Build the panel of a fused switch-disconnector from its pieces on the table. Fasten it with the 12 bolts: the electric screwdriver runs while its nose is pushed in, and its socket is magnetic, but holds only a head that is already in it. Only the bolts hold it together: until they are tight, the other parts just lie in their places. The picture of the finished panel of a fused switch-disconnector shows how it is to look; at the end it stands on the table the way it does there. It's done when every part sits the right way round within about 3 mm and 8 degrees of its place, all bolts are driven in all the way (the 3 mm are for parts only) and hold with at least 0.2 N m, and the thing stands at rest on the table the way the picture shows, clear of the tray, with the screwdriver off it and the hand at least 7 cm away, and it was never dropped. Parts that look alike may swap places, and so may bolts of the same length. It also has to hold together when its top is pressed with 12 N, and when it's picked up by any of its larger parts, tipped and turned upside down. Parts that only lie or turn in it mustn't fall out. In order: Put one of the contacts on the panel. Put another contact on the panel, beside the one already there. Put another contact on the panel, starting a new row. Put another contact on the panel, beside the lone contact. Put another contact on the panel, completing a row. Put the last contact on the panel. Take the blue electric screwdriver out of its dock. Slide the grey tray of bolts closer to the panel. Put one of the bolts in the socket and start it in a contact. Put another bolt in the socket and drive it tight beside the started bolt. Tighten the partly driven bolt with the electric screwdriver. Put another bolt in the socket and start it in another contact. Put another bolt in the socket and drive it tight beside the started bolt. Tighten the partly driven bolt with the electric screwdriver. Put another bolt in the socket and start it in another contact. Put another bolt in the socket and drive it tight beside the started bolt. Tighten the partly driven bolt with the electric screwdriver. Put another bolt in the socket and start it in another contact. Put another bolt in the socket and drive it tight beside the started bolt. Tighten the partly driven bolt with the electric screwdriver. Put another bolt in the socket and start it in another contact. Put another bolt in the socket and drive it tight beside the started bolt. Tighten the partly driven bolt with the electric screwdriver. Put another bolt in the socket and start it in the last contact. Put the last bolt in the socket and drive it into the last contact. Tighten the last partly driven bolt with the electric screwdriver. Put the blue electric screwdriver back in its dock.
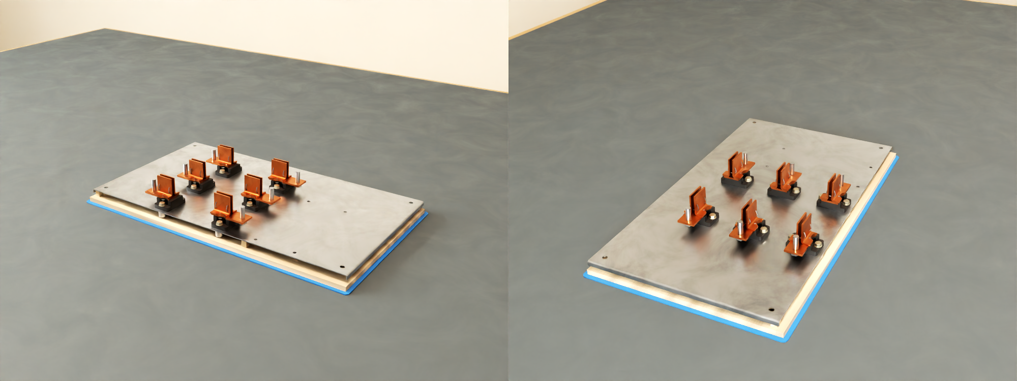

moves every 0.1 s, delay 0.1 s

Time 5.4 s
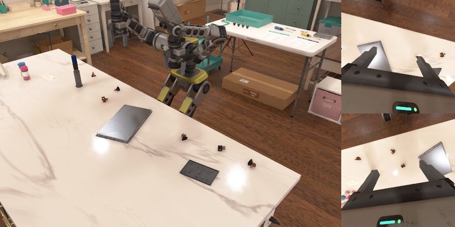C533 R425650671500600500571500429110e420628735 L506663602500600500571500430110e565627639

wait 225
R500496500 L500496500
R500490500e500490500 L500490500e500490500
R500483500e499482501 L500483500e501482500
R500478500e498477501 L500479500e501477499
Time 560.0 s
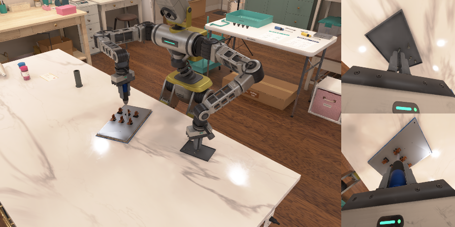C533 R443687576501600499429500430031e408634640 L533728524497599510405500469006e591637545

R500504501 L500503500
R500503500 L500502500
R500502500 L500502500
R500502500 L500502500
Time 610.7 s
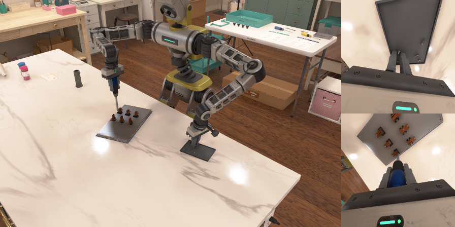C533 R425691603501600498429500429031e396638670 L530730532487598516422500437011e594637546

hold
R501500500 L500501500
R500500501
R499500501
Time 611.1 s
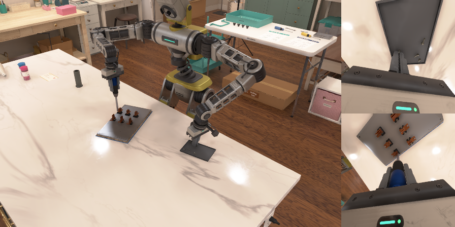C533 R425691603501600498429500429031e396638670 L530730533487598516422500437002e594637546

R498500499
R498501497
R501501497
R502501499
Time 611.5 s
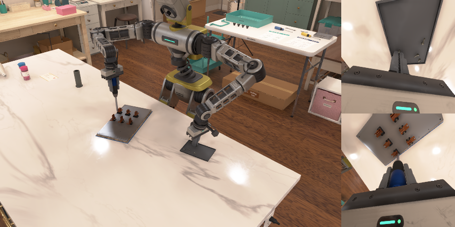C533 R425691602502600499430500429031e396638670 L530730533487598516422500437002e594637546

R502501501
R501501502
R499501502
hold
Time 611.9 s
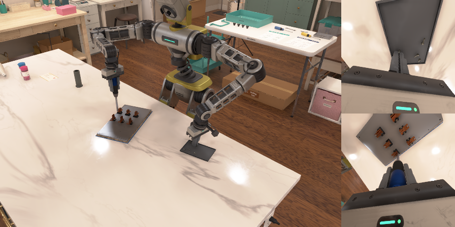C533 R425691603501600498429499429031e396638670 L530730533487598516422500437001e594637546

R499501500
R500501499
hold
hold
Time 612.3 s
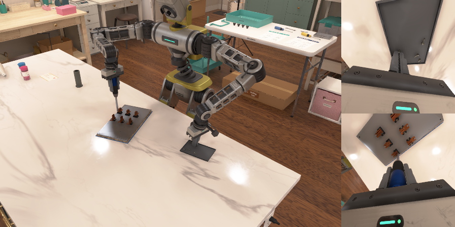C533 R425692603502600498429500429031e396639670 L530730533487598516422500437001e594637546

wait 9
R500502499
R501503499
R501504500
R501504500
R500504500
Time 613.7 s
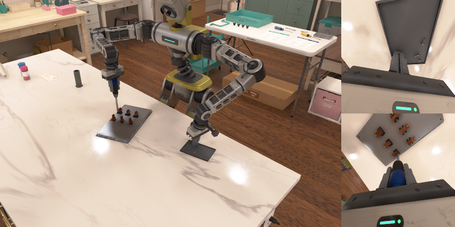C533 R425692603501600498429500429031e396639670 L530730533487598516422500437001e594637546

R500504500
hold
hold
hold
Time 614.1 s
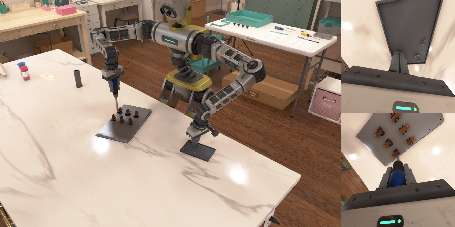C533 R425692603501600498429500429031e396639670 L530730533487598516422500437001e594637546

hold
hold
hold
R500503500
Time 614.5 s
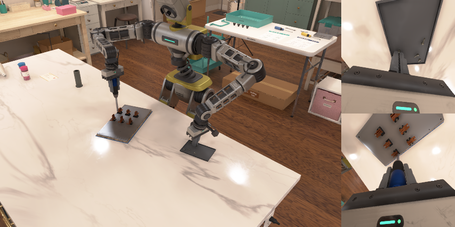C533 R425692603501600498429500429031e396639670 L530730533487598516422500437001e594637546

hold
hold
hold
hold
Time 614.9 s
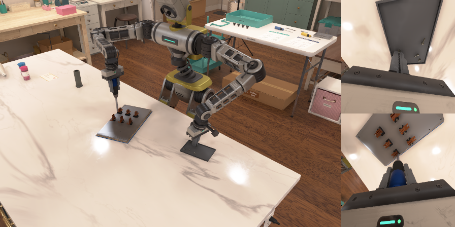C533 R425692603501600498429500429031e396639670 L530730533487598516422500437001e594637546

R500502500
R500501500
R501500500
R501500500
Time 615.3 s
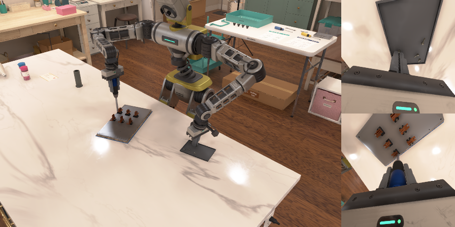C533 R425692603501600498429500429031e396639670 L530730533487598516422500437001e594637546

R501500500
hold
hold
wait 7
R500497499 L501496500
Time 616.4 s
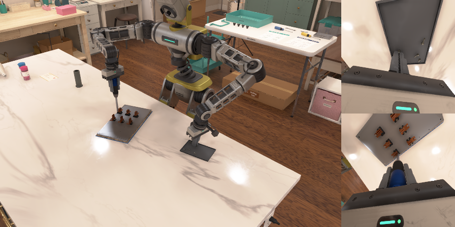C533 R425692603501600498429499429031e396639670 L530730533487598516422500437001e594637546

R500492499 L501490500500501501500
R501481498 L496485503500509505500
R503473497500497500500 L490485507500518510500
R514476489500486501500 L485490510500526514500
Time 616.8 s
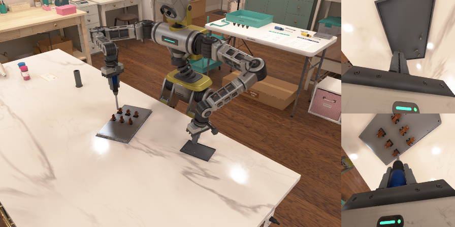C533 R426687602502600498430500429031e396637669 L529726533484597517417496445001e596636548

R527481480500474501500 L483495511500531517500
R537487475500467500500 L482499512500532519500
R541489474500465500500 L481499513500532520500
R542492472500464500500 L481498514498533520500e492500494
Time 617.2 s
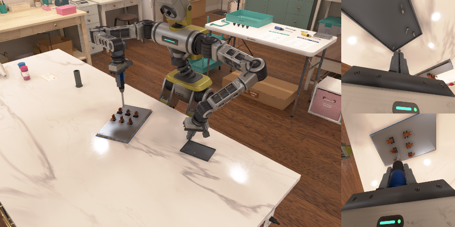C533 R438680594501600499463500407031e399634658 L522724538470591527405473485001e596637548

R541493471500464500500 L482498513497532521500
R541494471500464500500 L481498513496531523500
R542494472500463500500 L482498513495530524500
R541494472499463500500 L482498512493529525500
